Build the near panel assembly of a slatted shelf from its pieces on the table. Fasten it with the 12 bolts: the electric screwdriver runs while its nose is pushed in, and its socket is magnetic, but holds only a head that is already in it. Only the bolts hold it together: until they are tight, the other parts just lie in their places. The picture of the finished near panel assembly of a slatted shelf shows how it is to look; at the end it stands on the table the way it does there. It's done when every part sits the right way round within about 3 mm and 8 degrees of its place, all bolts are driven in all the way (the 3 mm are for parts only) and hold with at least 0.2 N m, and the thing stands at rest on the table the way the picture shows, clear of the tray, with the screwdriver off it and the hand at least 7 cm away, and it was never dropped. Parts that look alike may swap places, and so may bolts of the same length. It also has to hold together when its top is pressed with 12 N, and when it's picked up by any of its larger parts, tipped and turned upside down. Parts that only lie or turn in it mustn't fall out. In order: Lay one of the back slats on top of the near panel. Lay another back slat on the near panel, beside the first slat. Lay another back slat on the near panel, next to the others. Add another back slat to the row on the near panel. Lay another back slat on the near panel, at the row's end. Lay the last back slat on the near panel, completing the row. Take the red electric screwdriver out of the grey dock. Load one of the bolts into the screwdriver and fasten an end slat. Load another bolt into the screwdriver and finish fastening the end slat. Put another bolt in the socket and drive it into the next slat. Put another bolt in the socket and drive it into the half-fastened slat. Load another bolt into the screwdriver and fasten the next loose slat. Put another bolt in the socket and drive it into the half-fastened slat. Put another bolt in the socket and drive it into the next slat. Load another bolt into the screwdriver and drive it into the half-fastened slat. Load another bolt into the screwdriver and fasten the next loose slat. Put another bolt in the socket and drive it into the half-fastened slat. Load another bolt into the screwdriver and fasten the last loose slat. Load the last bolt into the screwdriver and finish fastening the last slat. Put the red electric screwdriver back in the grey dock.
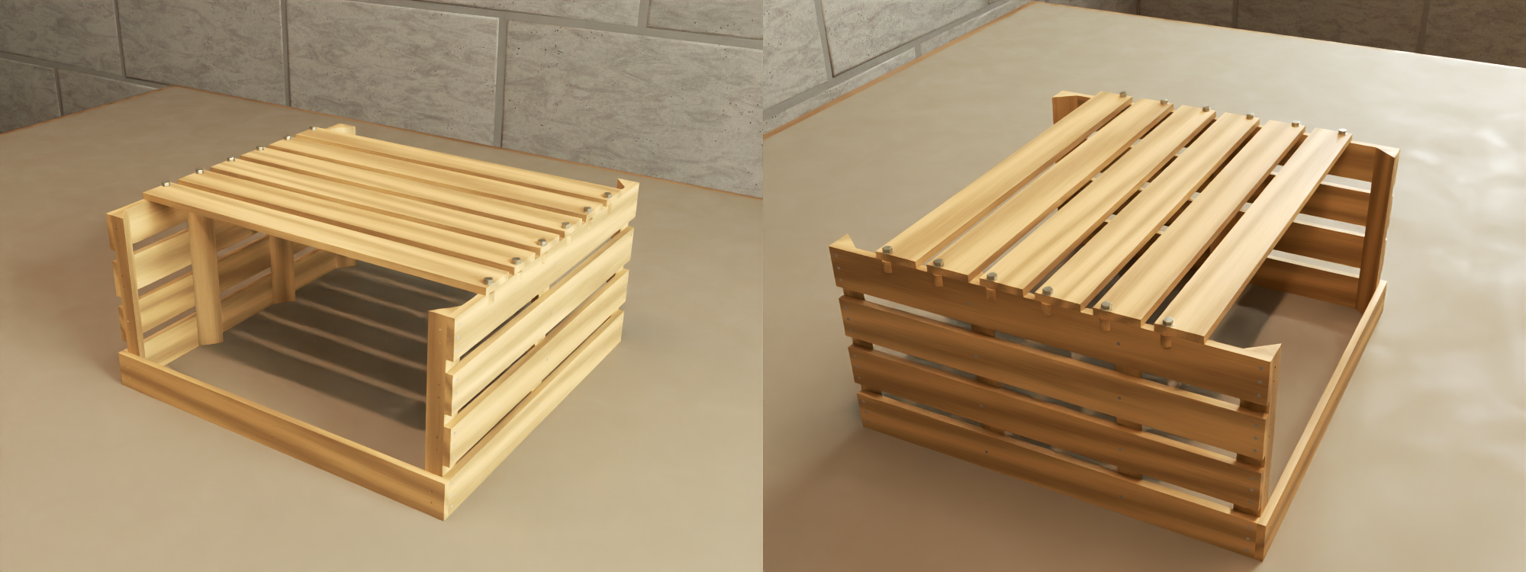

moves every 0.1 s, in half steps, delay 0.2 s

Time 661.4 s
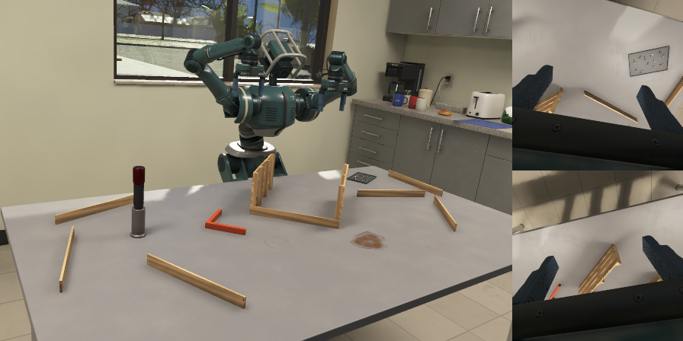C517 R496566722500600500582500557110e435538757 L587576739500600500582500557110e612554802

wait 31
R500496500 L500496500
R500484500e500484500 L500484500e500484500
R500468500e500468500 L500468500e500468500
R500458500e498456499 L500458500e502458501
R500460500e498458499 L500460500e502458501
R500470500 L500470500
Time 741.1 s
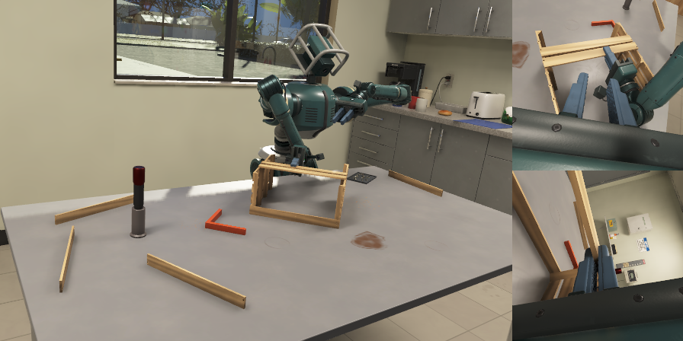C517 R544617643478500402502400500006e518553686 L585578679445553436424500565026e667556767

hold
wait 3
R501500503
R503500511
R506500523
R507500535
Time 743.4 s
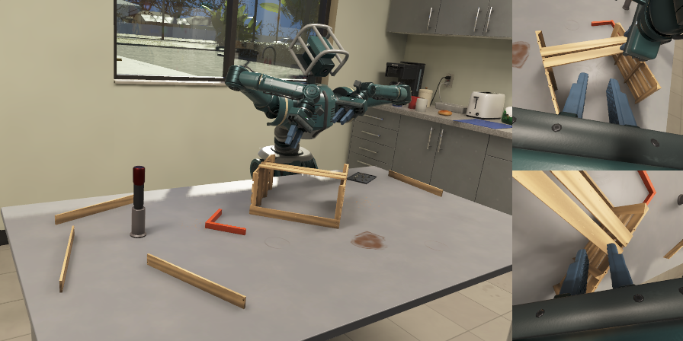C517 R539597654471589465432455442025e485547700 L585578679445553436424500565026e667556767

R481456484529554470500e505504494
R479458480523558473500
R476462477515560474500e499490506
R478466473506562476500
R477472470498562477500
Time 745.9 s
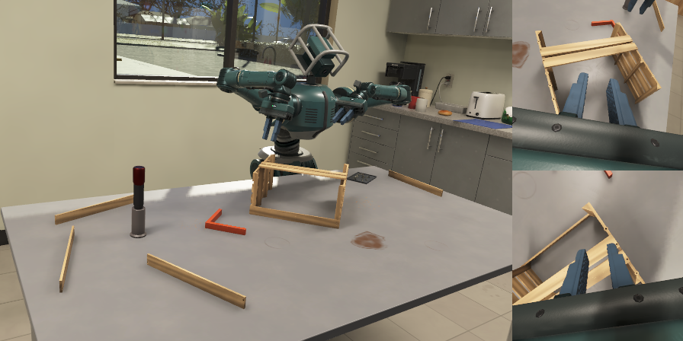C517 R519592637481595475418499558025e476550704 L585578679445553436424500565026e666556767

B500489500
B500487500
B500485500
B500483500
B499481500
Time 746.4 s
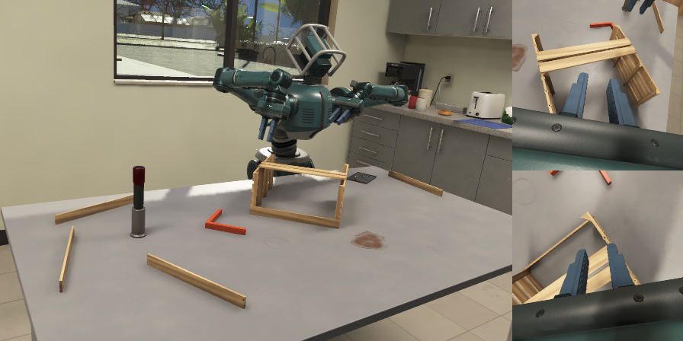C517 R515592634481595475418499558025e471550700 L580578675445553436424500565026e661556763

B499479500
B500477500
B500475499
B500474499
B499472500
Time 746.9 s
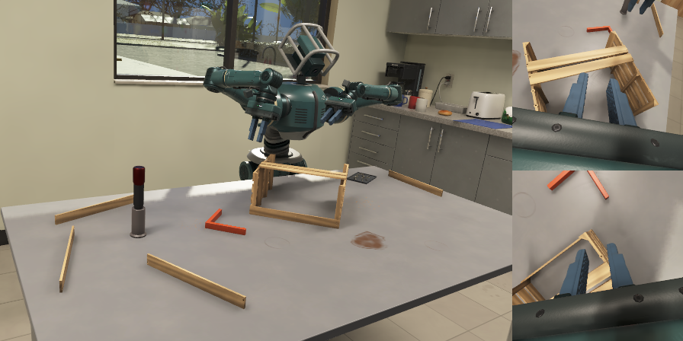C517 R505592628482595475418499558025e461550694 L570578669445553436424500565026e651556757

B499470500
B500468500
B500467500
B500466500
B499465500
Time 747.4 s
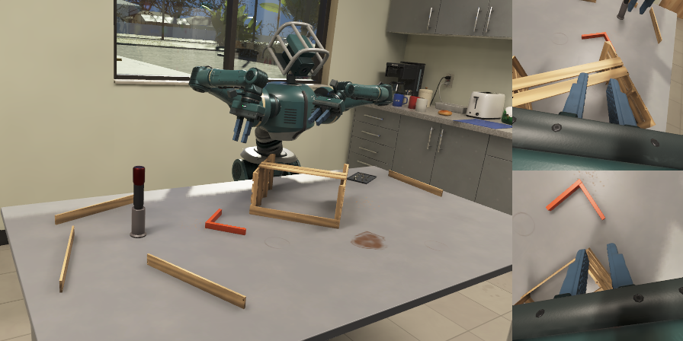C517 R492592619481595475418499558025e447550685 L557578660444553436424500565026e637556748

B499464500
B499463499
B500462499
B500461500
B500460500
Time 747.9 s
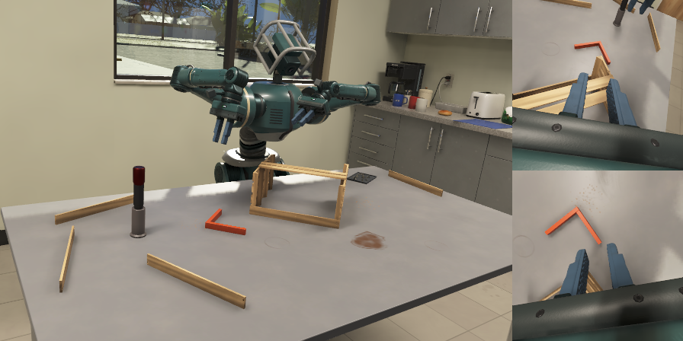C517 R475592609481595475418499558025e431550674 L541578650444553436425500566026e621556737

B499459500
B499459500
B499459500
B500459499
B500459499
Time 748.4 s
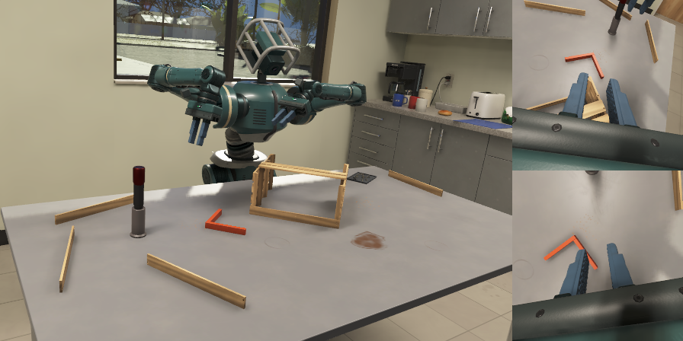C517 R457592597481595475418499558025e413550662 L522578638444553436424500566026e603556725

B500460500
B499460500
B499460500
B499460500
B500460500
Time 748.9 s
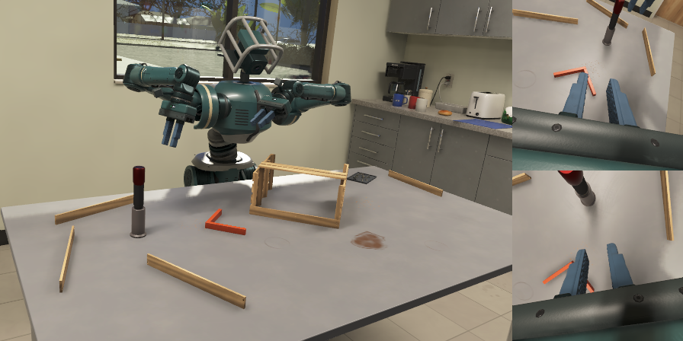C517 R438592585481595475419499558025e394550650 L504578626444553436425500566026e584556713

B500461499
B500462499
B499464500
B499465500
B499466500
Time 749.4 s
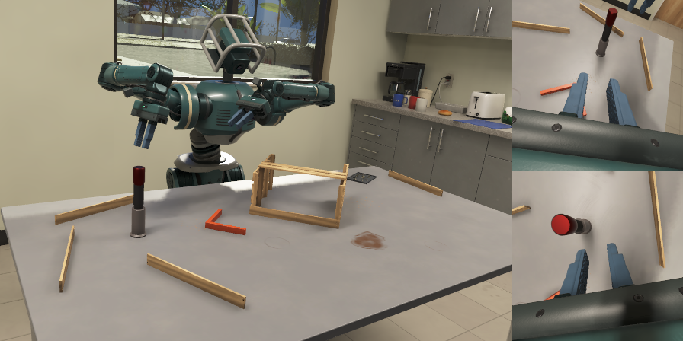C517 R420592573481595475419499558025e377550639 L486578614444553436425500566026e567556701

B500467500
B500468500
B500469500
B499471500
B499473500
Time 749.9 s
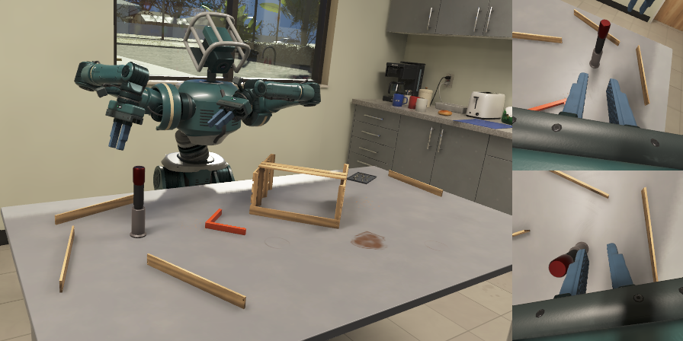C517 R406592564481595475419499558025e362550629 L471578604444553436425500566026e552556691

B500475499
B500477499
B500479500
B500480500
B500482500
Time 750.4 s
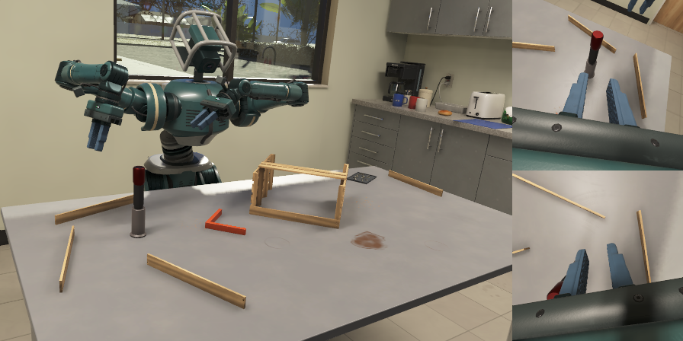C517 R394592556481595475419499558025e351550622 L459578597444553436425500566026e541556684

B500484500
B500487500
B500489500
B499491500
B499493500
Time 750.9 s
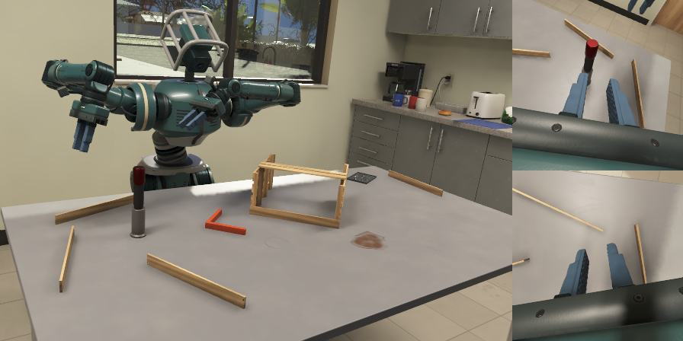C517 R387592551481595475419499558025e344550618 L452578592444553436425500566026e534556680

B500496500
B500498500
hold
hold
hold
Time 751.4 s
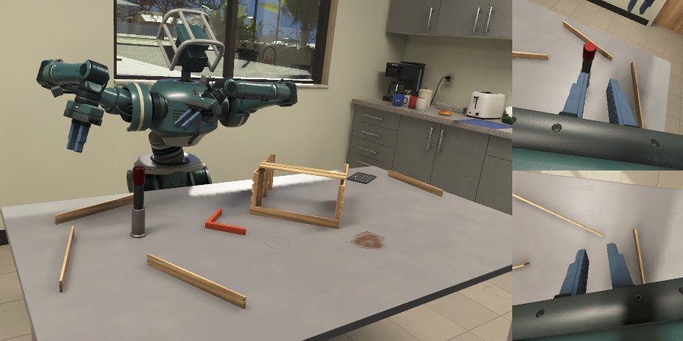C517 R384592550481595475419499558025e342550617 L450578591444553436425500566026e532556679

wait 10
R500502500
R500506500
R503516499
R504528500
R504544502
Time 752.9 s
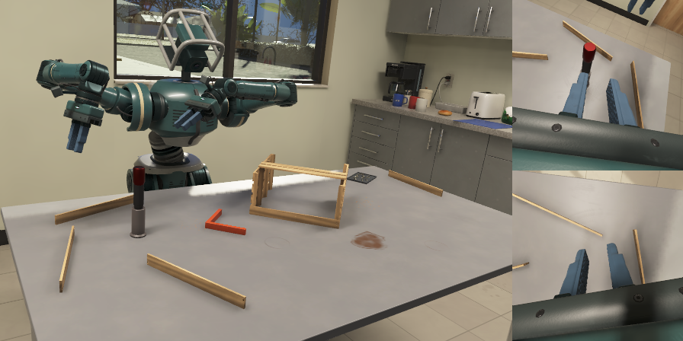C517 R384593550481595475419499558025e342551617 L450578591444553436425500566026e532556679

R504562505
R506576505
R510586503
R509588500
R507582499e502524487
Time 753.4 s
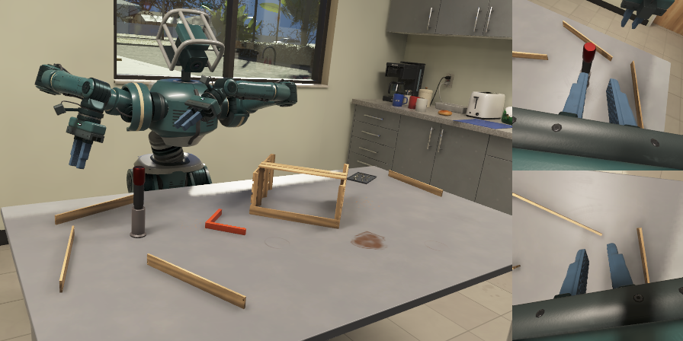C517 R386608551481595475419499558025e341555615 L450578591444553436425500566026e532556679

R504570500
R504558502
R505540503
R503522504
R499508502
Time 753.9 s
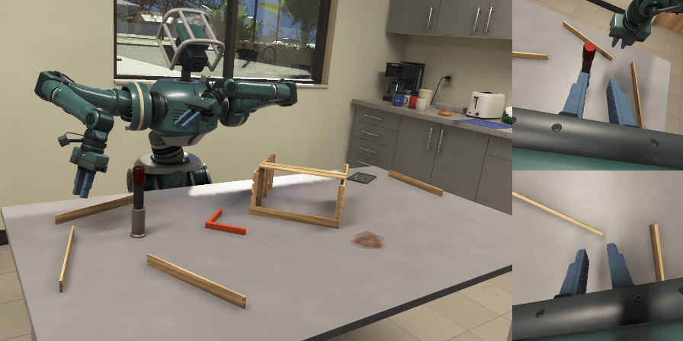C517 R388628551481595475419499558025e343559612 L450578591444553436425500566026e532556679

hold
R500500500
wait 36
R499500502
R499500506
R495502513
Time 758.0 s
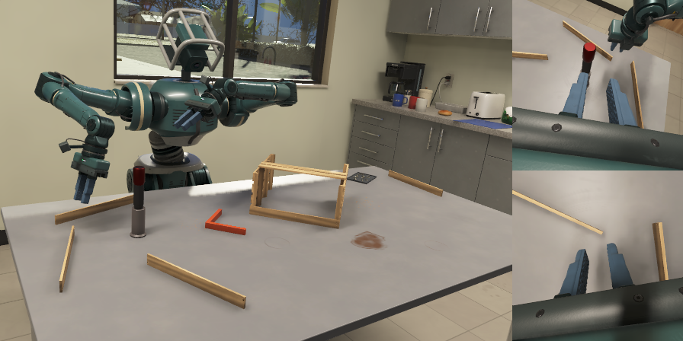C517 R388630551481595475419499558025e342560612 L450578591444553436425500566026e532556679

R492506525
R486510540
R484516554
R482518562
R479520563
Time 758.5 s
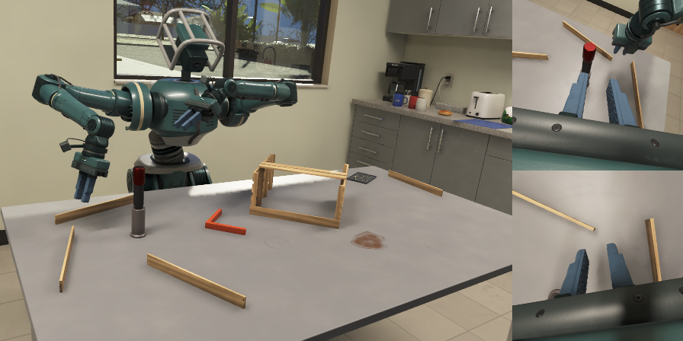C517 R385631558481595475419499558025e335565617 L450578591444553436425500566026e532556679

R479518563
R476516564
R478514561
R481514551
R485510537
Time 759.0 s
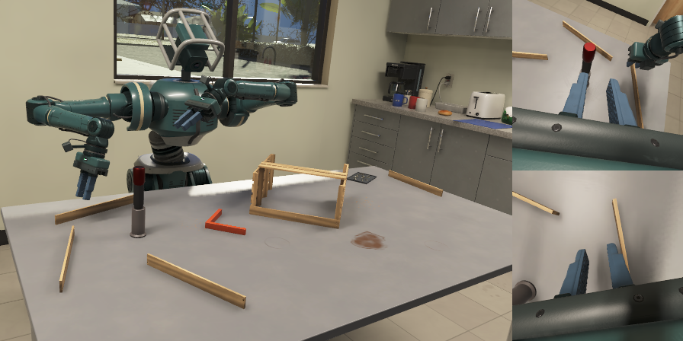C517 R380636575482595475419500558025e325591629 L450578591444553436425500566026e532556679

R490506524
R494502512500498500500
hold
hold
hold
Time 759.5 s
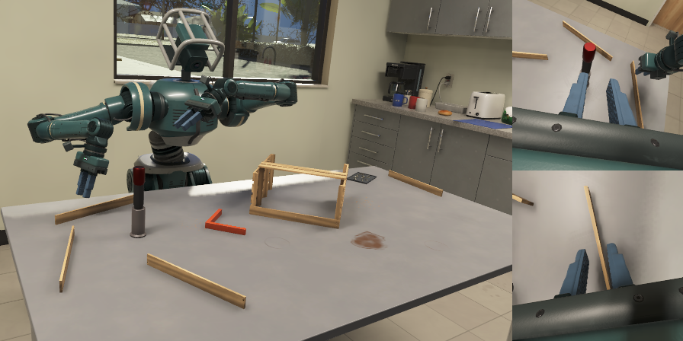C517 R377637583482595474418500558025e323600635 L450578591444553436425500566026e532556679

hold
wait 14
R500502500
R500504500
R500506500
R501508498
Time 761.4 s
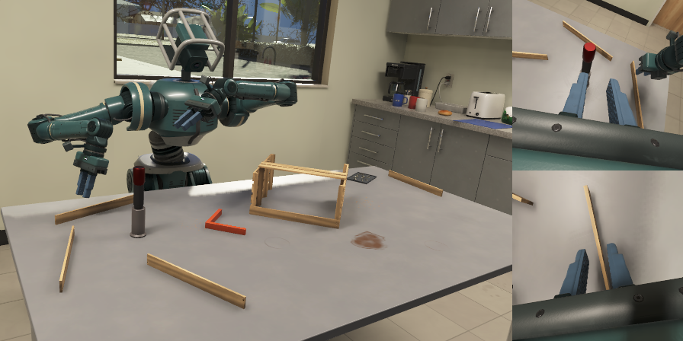C517 R377638583482595474418500558025e323600635 L450578591444553436425500566026e532556679

R499510497
R497516496
R496524498e497496501
R497534496
R496540494
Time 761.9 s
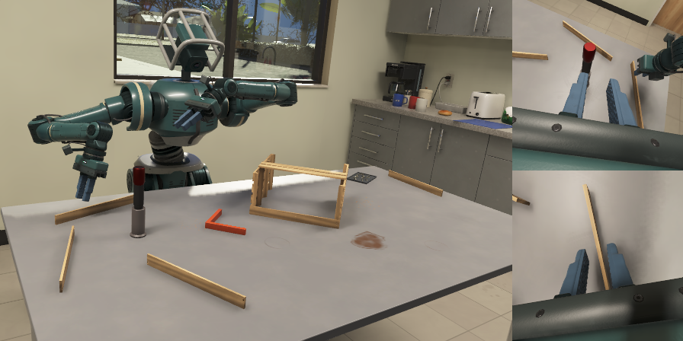C517 R376642582482595475418500558025e323600636 L450578591444553436425500566026e532557679

R496538494
R497534496
R499526497
R499516497
R499508497
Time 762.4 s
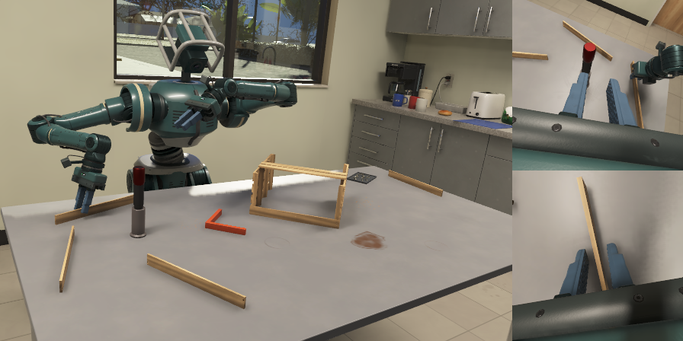C517 R376651581482595475418500558025e323600636 L450578591444553436425500566026e532557679

hold
hold
R500500500500500500475
hold
hold
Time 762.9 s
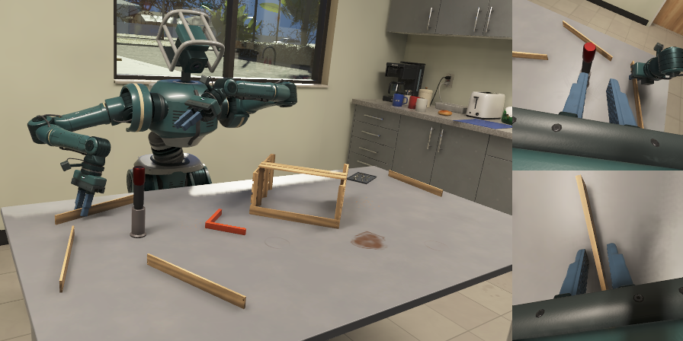C517 R375652580482595475418500558020e323600636 L450578591444553436425500566026e532557679

hold
hold
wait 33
R500496500 L504500502497500496500
R501488503 L510502507495502493500
R503474504 L521506520487506486500
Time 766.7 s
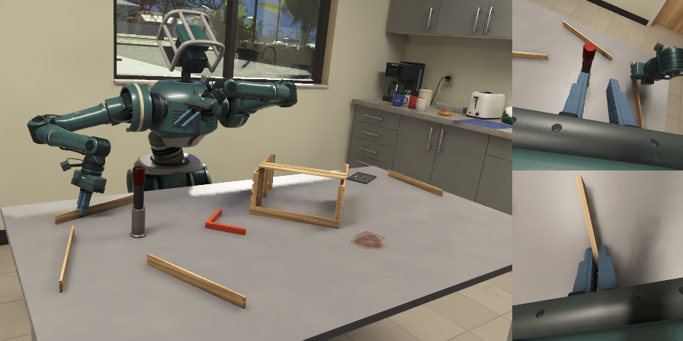C517 R375652580482595475418500558004e323600636 L450578591444553436425500566026e532557679

R504460506 L534512531480508478500
R509444513501496494500 L549514541474510471500
R515434523500492487500 L557516547472510468500
R525432535499488479500 L561516551472510468500e548490565
R536434548500482473500e498524530 L561516551472510470500
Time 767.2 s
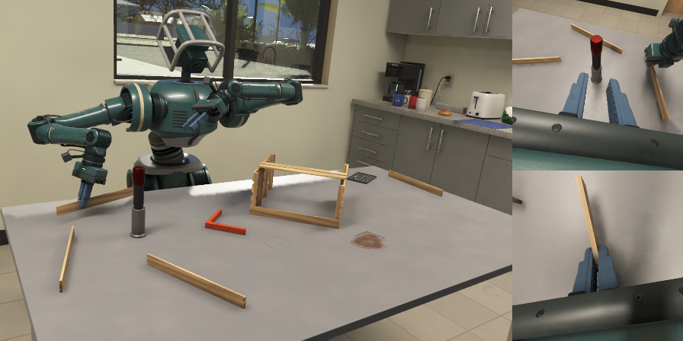C517 R377642583486596474417503556004e323603638 L459581598450552431431525568026e542555689

R555436559501478467500e497518528 L559514548473510473500
R570440565502476461500 L558514545473510473500
R578446562505474460500 L557514547470510471500
R582452560507474459500e509522496 L553512550467510472500
R588456556508474457500 L545512543471510474500
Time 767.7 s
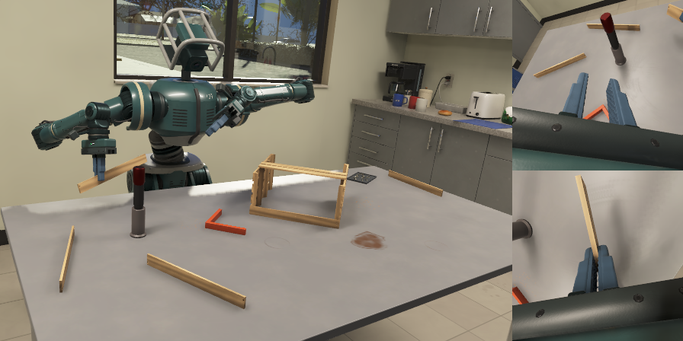C517 R390624597519595475413528540004e324611644 L475584611457545422449560562026e554557708

R592460553511474456500 L536508532475508478500
R597464547513472457500 L522504518484506487500
R600468542514474460500 L512502508492502494500
R599472535517474462500 L504500502497500496500
R596476527518476464500e514482460
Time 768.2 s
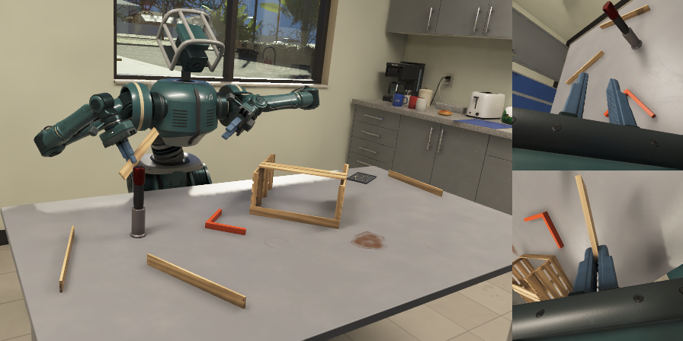C517 R414614611557582492421557523004e327612638 L485587620458534416466580549026e559564720

R596478522518476464500 L500500500
R596480524519480467500
R588484518519484472500
R579486509520486474500e534494450
R579488504522484475500
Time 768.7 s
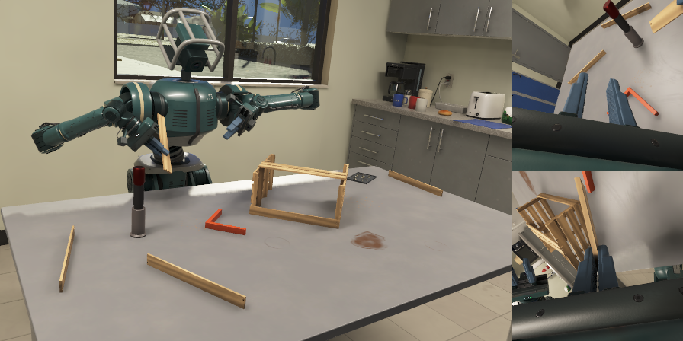C517 R439608619578560520437576516005e331604626 L485586620459534416467581549026e559564720

R586486503523480472500
R598488498526478471500
R605490493528476472500
R607488485530474472500
R602484476531476473500
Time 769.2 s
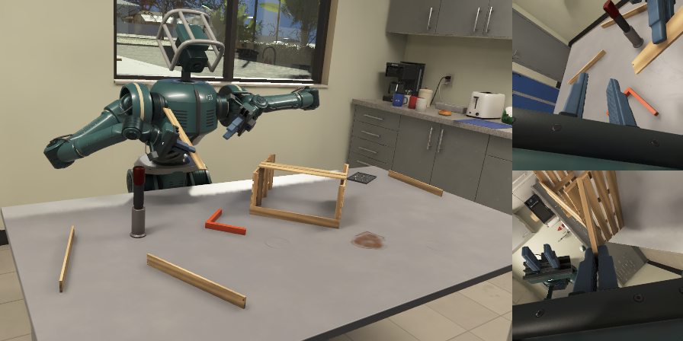C517 R462604620583532545454586524004e356622615 L485586620459534416467581549026e559564720

R596482470533476474500
R589482467534476477500
R576482469531478480500
R562484471526482484500
R541490476519488489500
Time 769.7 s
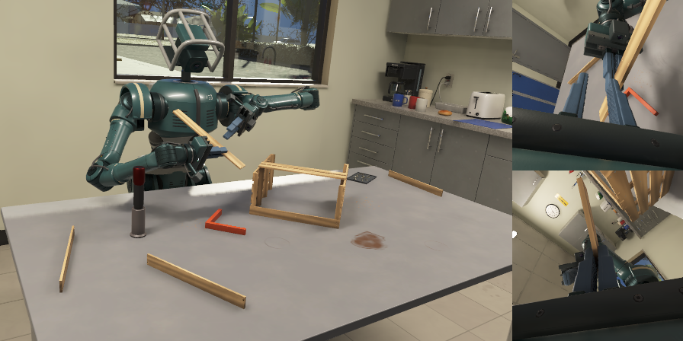C517 R488600613573496568467585540004e392630612 L485586620459534416467581549026e559564720

R522496484512494495500
R509500491
hold
hold
hold
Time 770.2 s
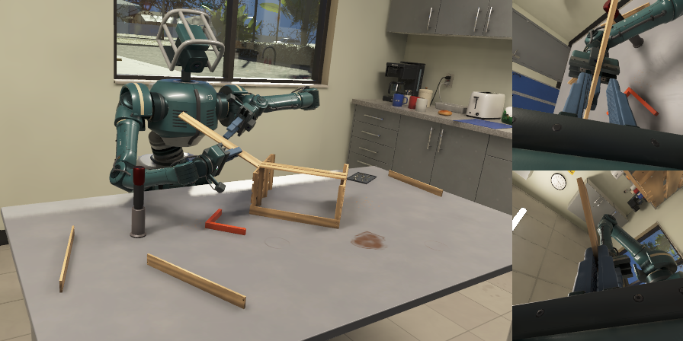C517 R496598608566482573469582548004e402629612 L485586620459534416467581549026e559564720

hold
hold
R500500500500498500500
hold
hold
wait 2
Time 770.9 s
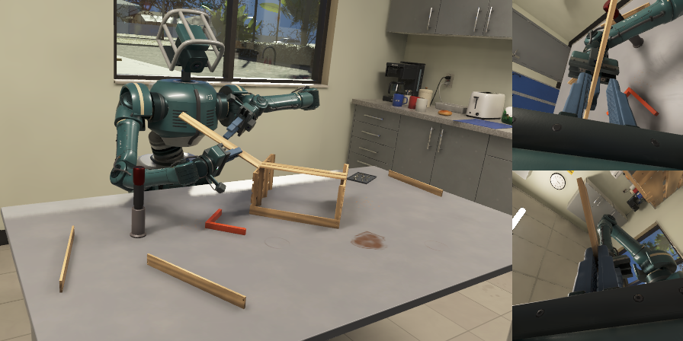C517 R496598608566482573469582548004e402628612 L485586620459534416467581549026e559564720

L499502497
L496504494500502500500
L492506485
L487510478
L483512471e492506462
Re504504506 L482512469
L487512473
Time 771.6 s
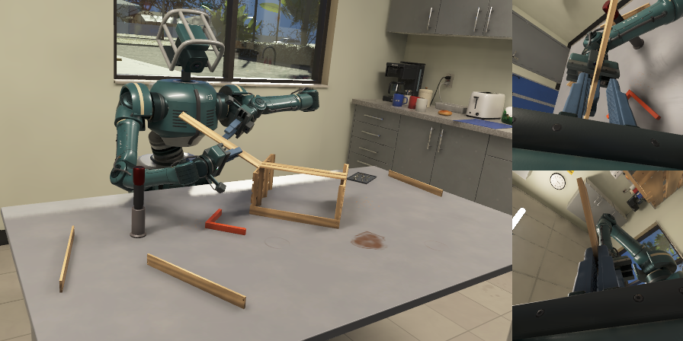C517 R496598608566482573469582548004e402628612 L482588616458534416468581549026e558565715

L492508480
L495502488
L496500494
hold
hold
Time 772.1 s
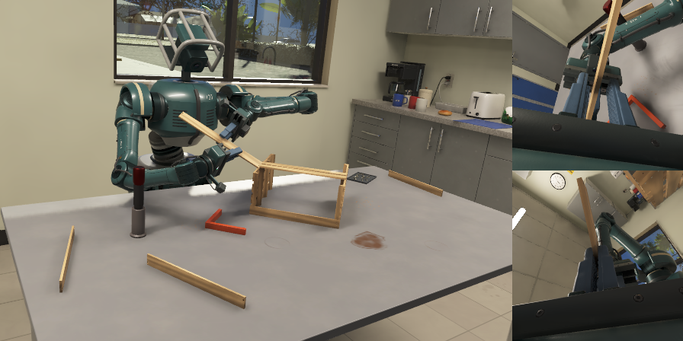C517 R496598608566482573469582548004e403629613 L480590611458534416468581549026e556566709

L500500500500500500474
hold
hold
hold
hold
hold
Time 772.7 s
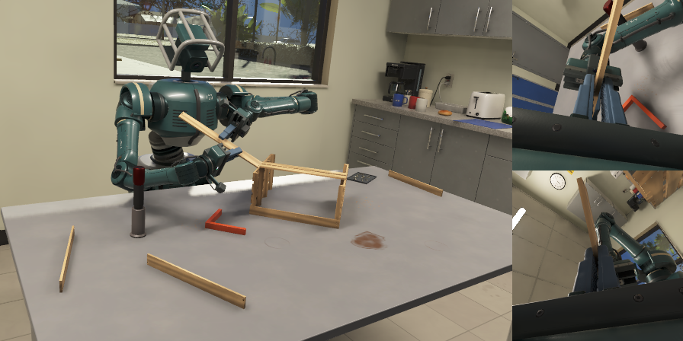C517 R496598608566482573469582548004e403629613 L480590611458534416468581549005e556567709

hold
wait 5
R500500500500500500521
hold
hold
hold
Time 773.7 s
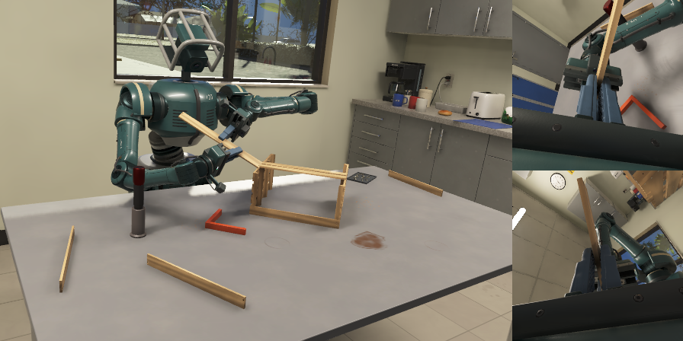C517 R496598608566482573469582548018e403629613 L480590611458534416468581549004e556567709

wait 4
R499500497
R490502488
R479506476
R470508467
R467510463
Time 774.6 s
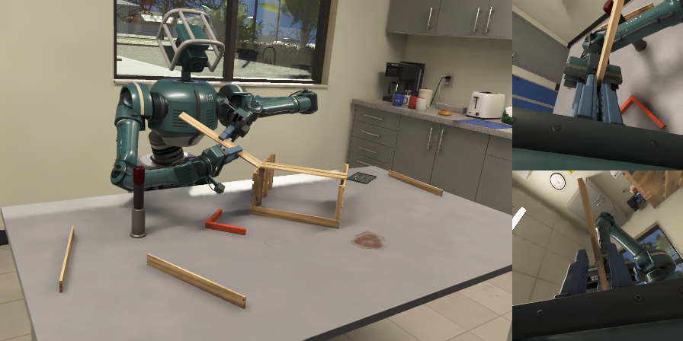C517 R494599606566482573469582548025e402628612 L480590611458534416468581549004e556566709

R472508470
R482504482
R490502493
R496500498
hold
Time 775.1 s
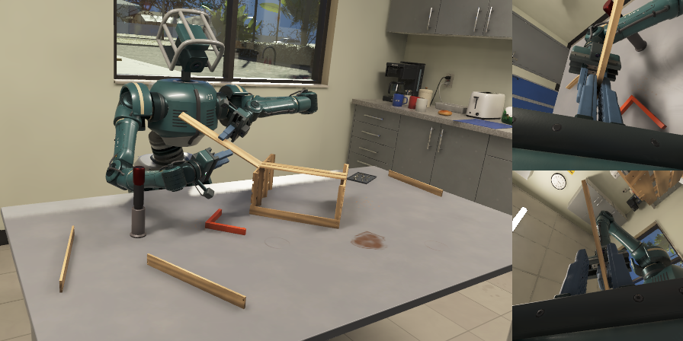C517 R487601599566482573469582548025e399627611 L480590611458534416468581549004e556566709

hold
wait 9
R502500501498500499500 L504500502498500499500
R504500502494498499500 L509500505496500498500
R508496506484494496500 L520500510493498496500
R512494513471490490500 L532500516489496495500
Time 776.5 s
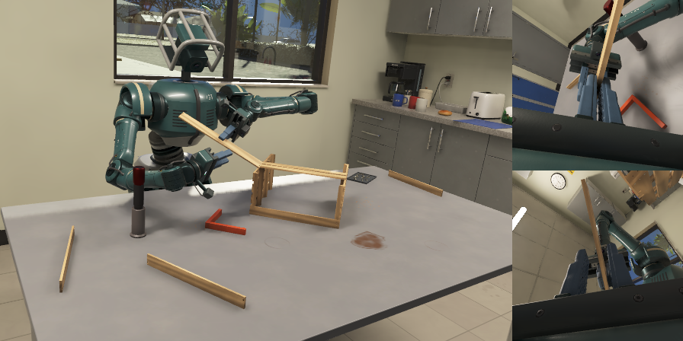C517 R488600600565483574469583546025e400626610 L481590611458534416468582548004e557567710

R520492517461486485500 L551500528485496490500
R528488519451482482500 L568498539480496486500e521522582
R534486522446480479500 L576496550479494485500
R536484523445480476500 L576492554480494487500e512538605
R539480520447480473500 L572490552481494488500e505542606
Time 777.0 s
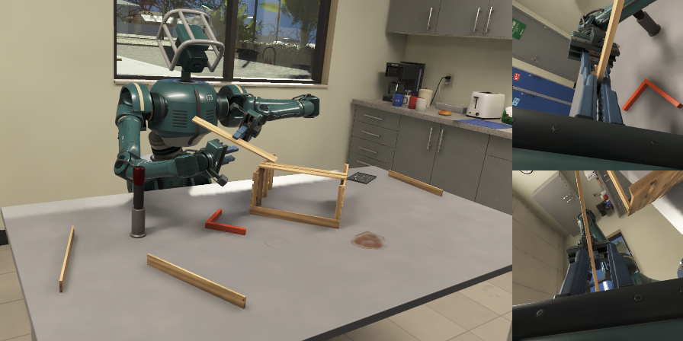C517 R494598604553505584479597507025e411616606 L495590620465524410475591534004e561574727

R545476518447480471500e557436498 L570494551482496486500
R547476517448482469500 L571492550484496487500e488518599
R545472521447482467500 L577490551484496487500
R547478522449480463500 L578498549484494487500
R551470524448478460500 L577494546484494487500
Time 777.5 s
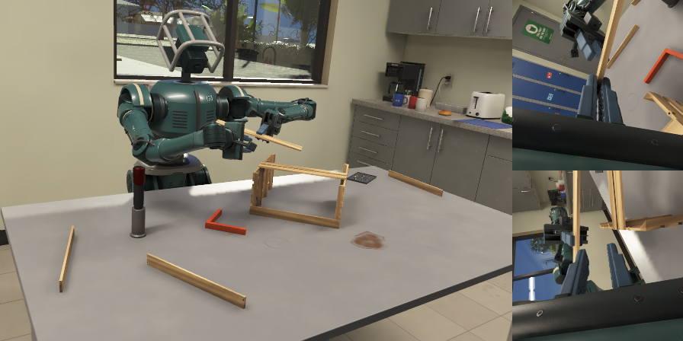C517 R506592609543534584509591459025e425600605 L515588634471513405485597518004e559580755

R549474523453480460500 L570498543486496488500e472488569
R545476518460484464500 L566500538485496490500
R542478515463484463500 L563508539489498490500
R544478516462482460500 L571520541491498491500
R545474516462480456500 L575528543494498495500
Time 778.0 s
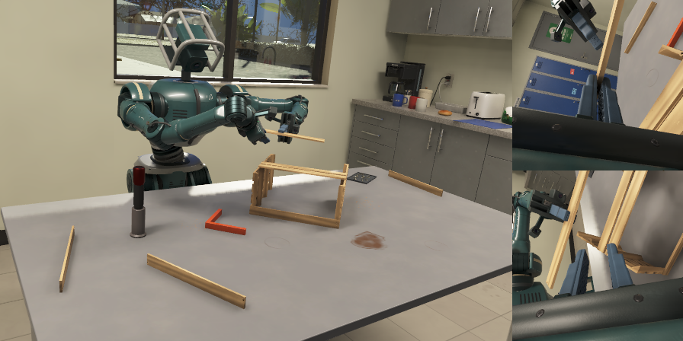C517 R518584615544551573546557432025e434587608 L534588646476503403496600504004e552580773

R541478516461480453500 L571538541495498497500
R537482512465482455500 L563546534
R529486508473484461500 L555554524
R521490506480488469500 L546562512
R513494502488494480500 L534564499
